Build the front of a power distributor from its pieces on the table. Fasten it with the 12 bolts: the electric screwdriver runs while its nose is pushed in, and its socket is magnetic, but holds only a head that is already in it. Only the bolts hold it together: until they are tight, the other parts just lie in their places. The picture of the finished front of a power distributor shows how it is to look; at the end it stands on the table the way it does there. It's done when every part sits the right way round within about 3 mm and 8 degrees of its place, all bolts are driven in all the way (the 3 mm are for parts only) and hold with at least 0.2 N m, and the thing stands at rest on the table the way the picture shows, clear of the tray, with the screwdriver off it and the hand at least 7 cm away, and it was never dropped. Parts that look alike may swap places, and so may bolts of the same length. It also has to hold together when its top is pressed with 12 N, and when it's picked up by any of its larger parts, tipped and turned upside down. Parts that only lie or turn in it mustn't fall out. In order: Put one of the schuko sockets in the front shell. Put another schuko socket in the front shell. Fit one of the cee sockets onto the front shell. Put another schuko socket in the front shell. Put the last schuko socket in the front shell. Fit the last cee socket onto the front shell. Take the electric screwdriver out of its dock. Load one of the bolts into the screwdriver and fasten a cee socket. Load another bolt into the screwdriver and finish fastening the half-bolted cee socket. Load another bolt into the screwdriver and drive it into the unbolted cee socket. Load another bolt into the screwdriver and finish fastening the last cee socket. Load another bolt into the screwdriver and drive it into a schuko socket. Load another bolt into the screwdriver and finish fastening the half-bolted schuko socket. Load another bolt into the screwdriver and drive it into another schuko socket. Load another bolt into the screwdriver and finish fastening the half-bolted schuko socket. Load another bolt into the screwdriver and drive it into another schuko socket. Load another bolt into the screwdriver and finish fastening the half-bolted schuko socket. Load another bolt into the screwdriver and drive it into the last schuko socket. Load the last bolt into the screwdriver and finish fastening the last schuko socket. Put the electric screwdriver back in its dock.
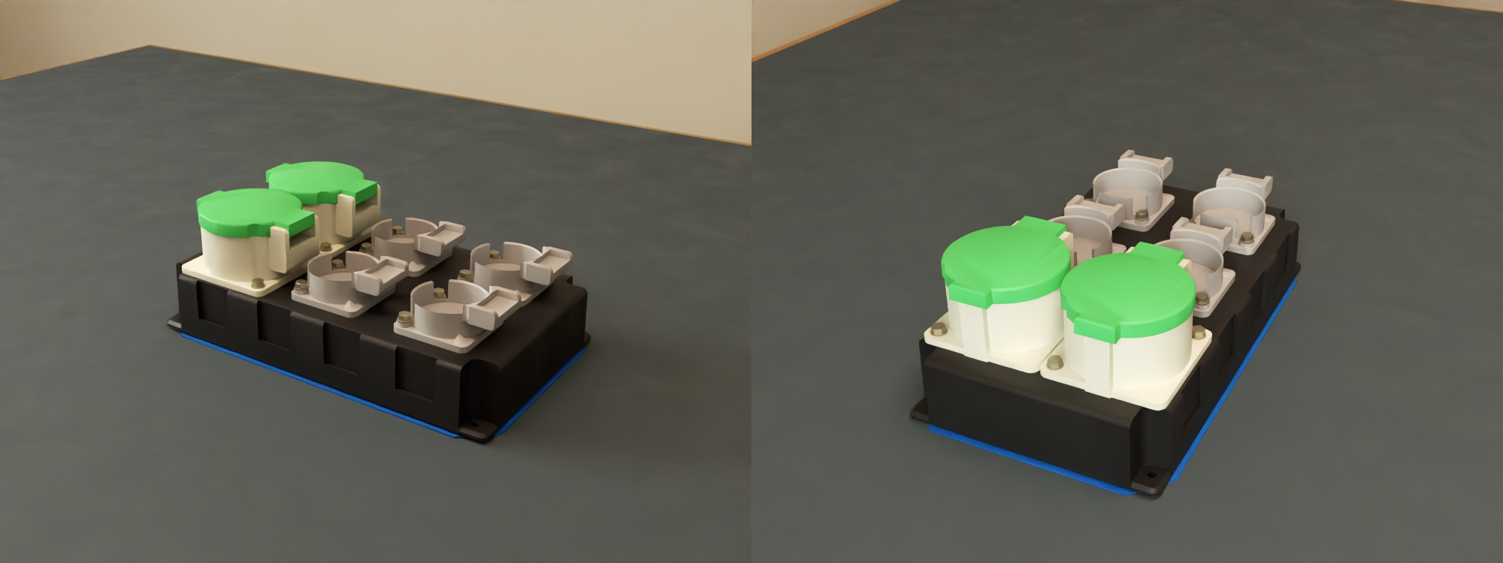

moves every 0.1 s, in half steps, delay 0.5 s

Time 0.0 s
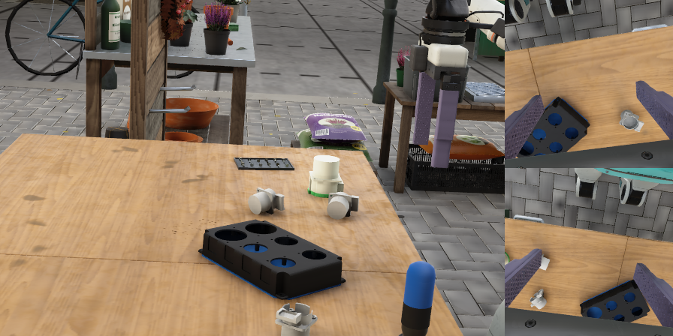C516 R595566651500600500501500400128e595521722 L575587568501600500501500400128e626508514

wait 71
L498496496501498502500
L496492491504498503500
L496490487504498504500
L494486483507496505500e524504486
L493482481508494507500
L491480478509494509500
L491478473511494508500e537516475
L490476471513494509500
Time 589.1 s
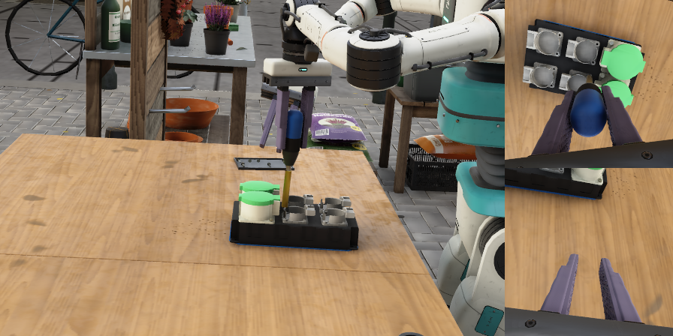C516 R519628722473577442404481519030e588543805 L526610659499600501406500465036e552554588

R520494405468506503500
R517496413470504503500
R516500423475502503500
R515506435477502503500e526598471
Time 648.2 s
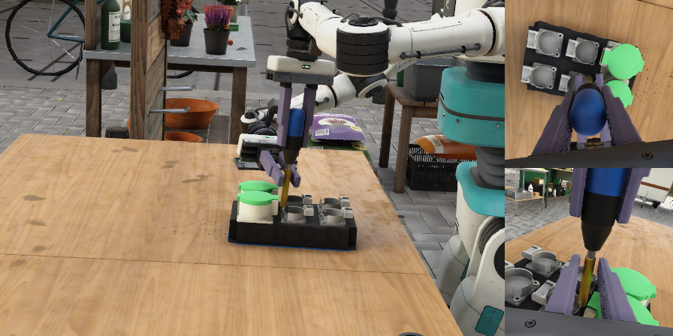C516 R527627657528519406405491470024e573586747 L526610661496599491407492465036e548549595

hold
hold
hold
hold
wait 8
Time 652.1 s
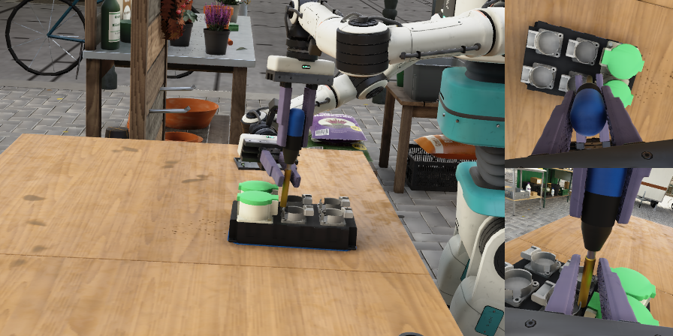C516 R527627657525519405404492473024e574588749 L526610661496599491407493465036e548549595

R494498501496536500500
R494500501496536500500
R494500501496536497500
R496500502496534497500
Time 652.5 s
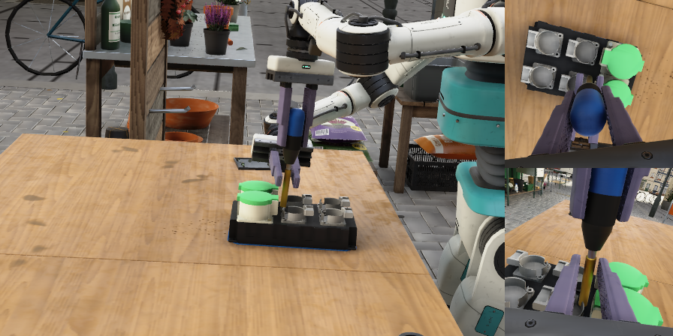C516 R526627657503517402400493495024e584596763 L526610662496599490407492465036e548549595

R495500503497534499500
R496500502497536499500
R494498501497536499500
R495500503497536499500
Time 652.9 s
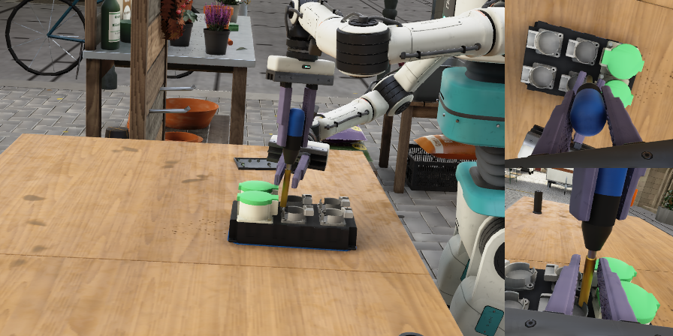C516 R525627657477515404403493523024e596601770 L526610661496599491407492465036e548549595

R493500504497536499500
R496500504496536497500
R496500504497536499500
R497500504497536499500
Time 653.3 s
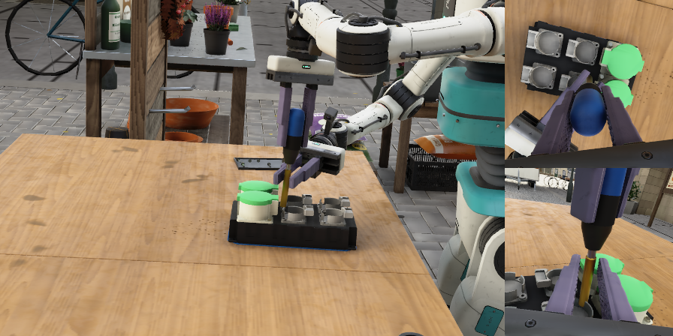C516 R524627657452514413412495547024e602604773 L526610662495599490407492465036e548549595

R497500504497536499500
R496500504497536499500
R496500504497536499500
R496500504497536499500
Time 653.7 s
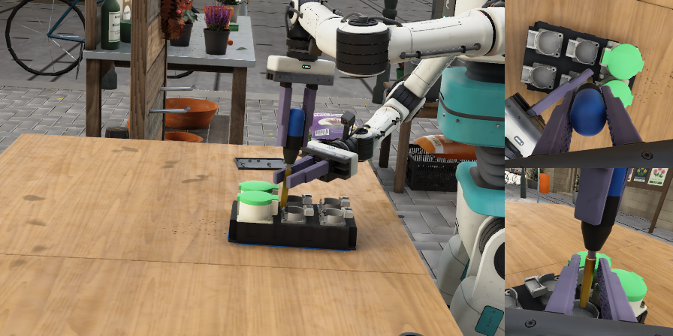C516 R523627658431513429428498569024e604605771 L526610662495599490407492465036e548549595

R498500505496536497500
R500502504498530496500
R499500503499522498500e500502460
hold
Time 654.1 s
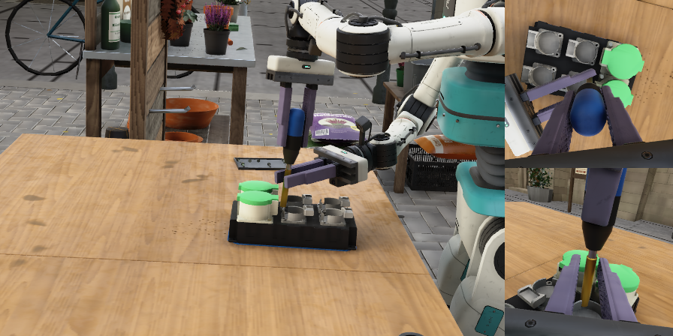C516 R522627659415512449449500586024e610611761 L526610661496599490407492465036e548549595

R500500500500504500500
hold
R502500499500500500476
hold
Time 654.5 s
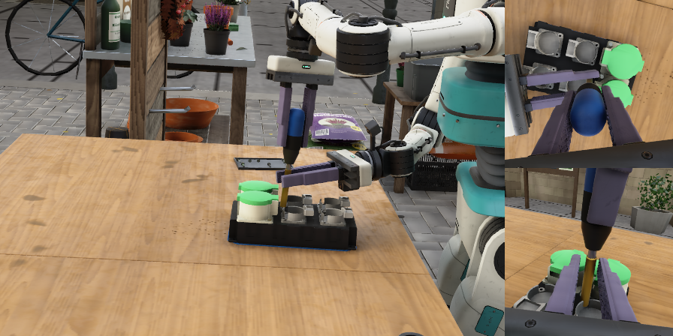C516 R521627660405513472472502596024e616615747 L526610661495599491407492465036e548549595

hold
hold
hold
R499500498
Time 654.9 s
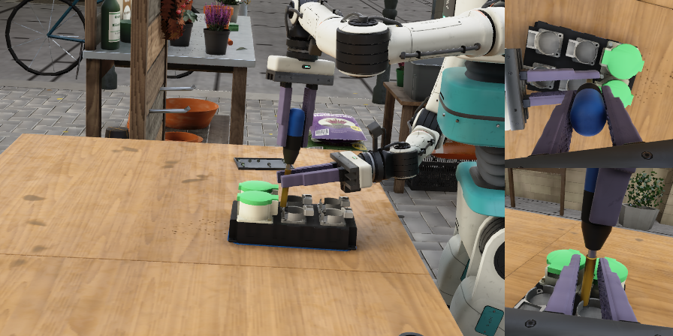C516 R521627660403513477477502597024e615615744 L526610661495599490407492465036e548549595

hold
hold
hold
hold
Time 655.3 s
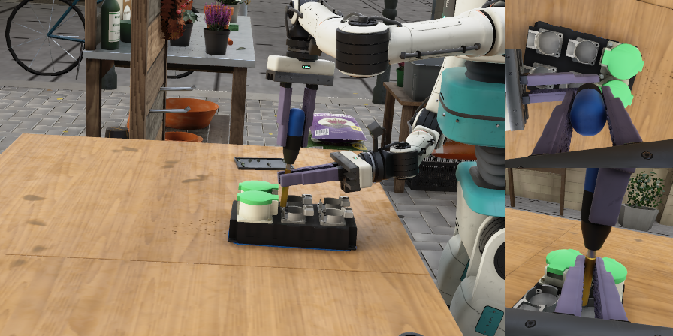C516 R521627660403513478478502597012e615615745 L526610662496599490407492465036e548549595

hold
hold
hold
hold
hold
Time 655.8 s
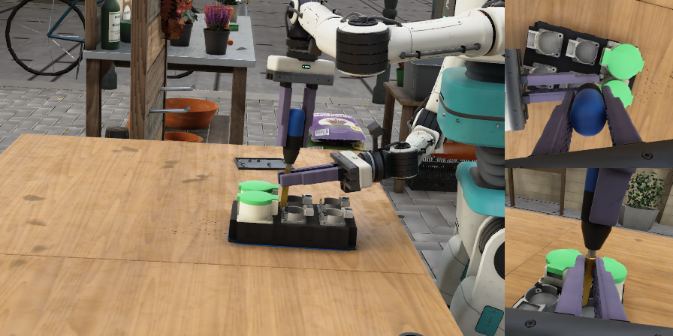C516 R521627660403513478478501597012e615615745 L526610662496599490407492465036e548549595

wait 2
R498500496498494501500
R500500496498486501500
R500500496497478499500 L502502499496498497500
R499500494497470499500 L500502500
R501500493498466501500 L500502500494500496500
R501500493498464501500
